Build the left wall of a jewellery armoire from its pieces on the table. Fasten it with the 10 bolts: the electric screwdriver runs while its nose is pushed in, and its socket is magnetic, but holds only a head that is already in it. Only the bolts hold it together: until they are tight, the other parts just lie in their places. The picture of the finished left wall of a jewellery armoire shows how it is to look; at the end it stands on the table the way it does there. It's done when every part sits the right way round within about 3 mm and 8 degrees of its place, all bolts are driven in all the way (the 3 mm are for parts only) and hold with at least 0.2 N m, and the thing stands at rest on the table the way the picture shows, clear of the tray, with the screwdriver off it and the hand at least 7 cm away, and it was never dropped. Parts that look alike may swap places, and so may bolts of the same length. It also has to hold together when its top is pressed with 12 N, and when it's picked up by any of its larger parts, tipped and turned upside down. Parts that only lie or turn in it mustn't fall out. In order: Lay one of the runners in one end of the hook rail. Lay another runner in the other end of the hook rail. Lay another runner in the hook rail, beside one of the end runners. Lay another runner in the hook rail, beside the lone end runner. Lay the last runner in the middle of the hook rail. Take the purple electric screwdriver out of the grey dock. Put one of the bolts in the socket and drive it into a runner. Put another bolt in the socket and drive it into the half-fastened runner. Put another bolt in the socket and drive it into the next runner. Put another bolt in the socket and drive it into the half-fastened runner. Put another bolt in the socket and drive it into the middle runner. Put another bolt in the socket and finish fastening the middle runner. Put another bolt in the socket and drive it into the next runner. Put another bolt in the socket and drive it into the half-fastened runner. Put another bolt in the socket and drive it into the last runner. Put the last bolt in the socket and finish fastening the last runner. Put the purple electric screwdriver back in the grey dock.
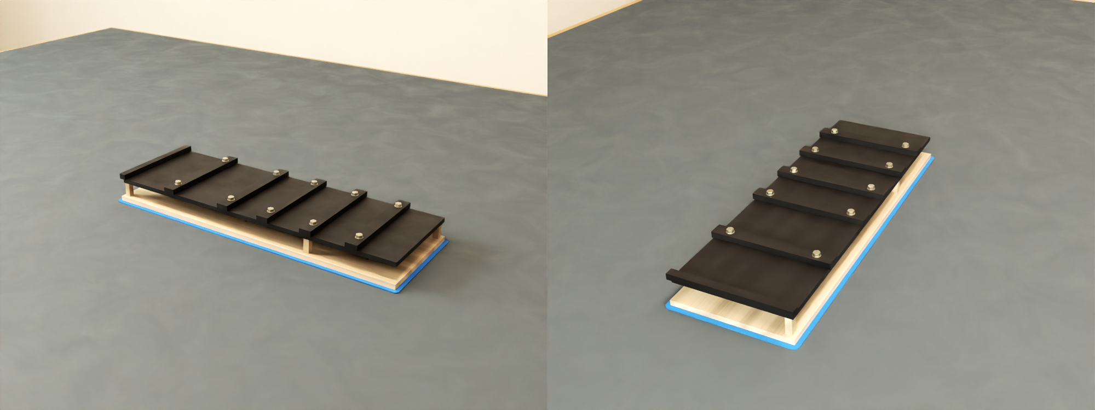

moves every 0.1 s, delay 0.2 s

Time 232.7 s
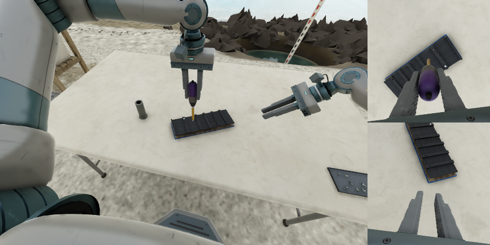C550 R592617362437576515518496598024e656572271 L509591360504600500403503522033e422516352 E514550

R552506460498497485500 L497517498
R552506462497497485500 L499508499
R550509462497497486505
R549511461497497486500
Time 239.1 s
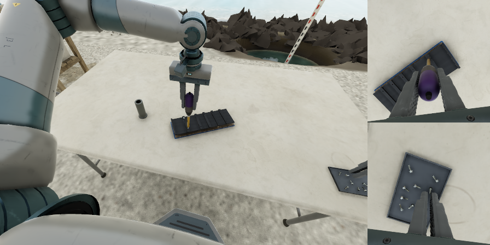C550 R667639305500600500499500600007e668558221 L506600357499600500403499522033e422520354 E514550

R499507500 L498502499
R498506500 L498503500
R498505500 L498503500
R499503499 L498503500
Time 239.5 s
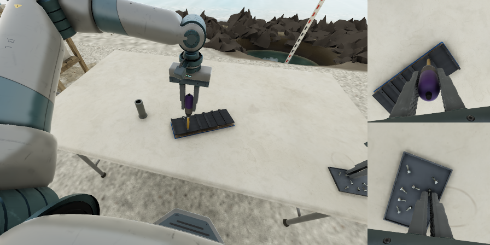C550 R666642305500600500498500600007e668559222 L506601357499600500403499522033e422521354 E514550

R500502499 L498503499
R500501499500500500494 L498502499501500500500
L499501498
hold
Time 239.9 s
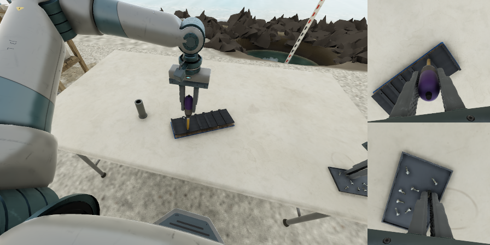C550 R666643306500600500498500600005e668559222 L506603357500600500403500522033e422522354 E514550

L500501500
L500501501
L500501502
L499500502
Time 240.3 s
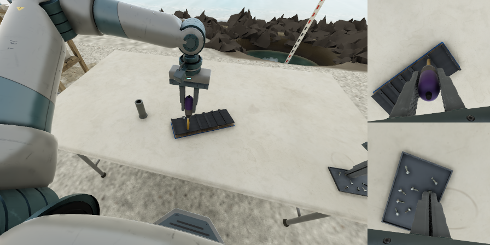C550 R667643306500600500498500600002e668559222 L506603357500600501403500522033e422522355 E514550

L498500502
L497500501
L497500500
L497500499
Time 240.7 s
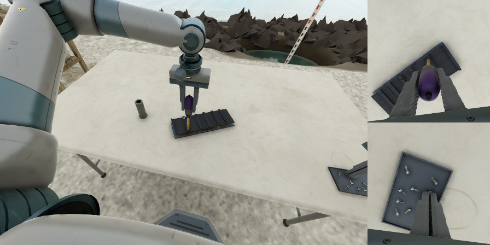C550 R667643306500600500498500600002e668559222 L506603358500600500403500522033e422522355 E514550

hold
L498500498
L499501499
hold
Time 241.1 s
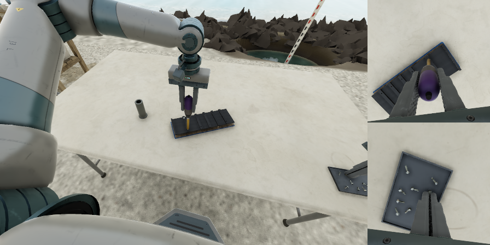C550 R666643306500600500498500600002e668559222 L506603357501600500403501522033e421522355 E514550

L499502500
hold
hold
L499501500
hold
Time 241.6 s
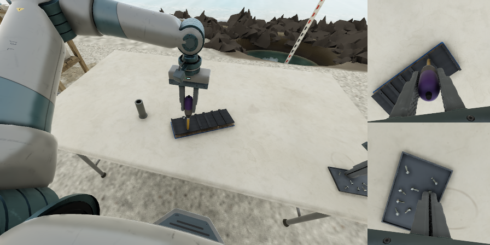C550 R666643306500600500498500600002e668559222 L506603357500600500403500522033e422522355 E514550

hold
hold
hold
hold
hold
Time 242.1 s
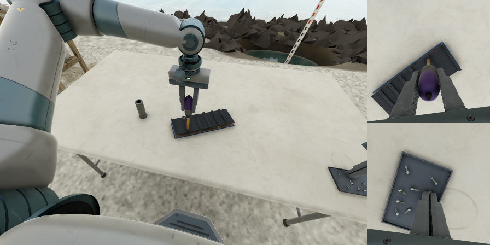C550 R667643306500600500498500600002e668559222 L506603357500600500403500522033e422522355 E514550

hold
R499499499
R500493499 L499503500
R499485499 L499504500
R494470503500500501500 L499505499
R486461508501501503500
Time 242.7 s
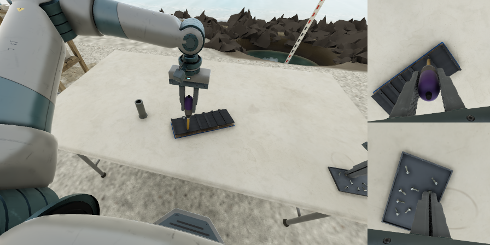C550 R666643306500600499498501600002e668559222 L506603357500600500403500522033e422522355 E514550

R473462518501502506500 L498504499
R461470527502503510500
R452483534502503512500 L499504499
R448491537503503513500 L499504499
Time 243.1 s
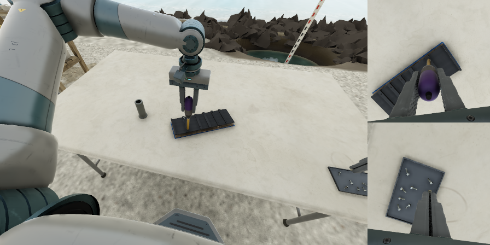C550 R663632308497600501499499600002e668557223 L506604357500600501403500522033e422523355 E514550

R447494538503503513500 L499504499
R447493537503503514500e497506534
R446492537503503514500
R445493537502504514500
